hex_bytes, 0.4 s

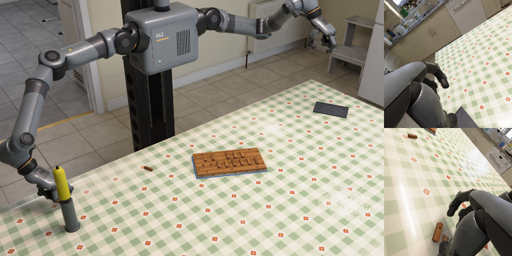R -475 925 995, 0 100 0, 97 0 -26, 29, tips 17 15 108, 27 77 109, 6 44 75, -13 41 66. L 518 636 1537, 0 100 -1, -77 0 63, 29, tips 17 -15 108, 27 -78 109, 6 -44 75, -13 -40 67. Base. Camera 950, -1 55 84, 100 2 0

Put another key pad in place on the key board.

82180C87F7FF807884B29800800800800800800800800800800800800800800800800800800B0E800800800800800800800800800800800800800800800
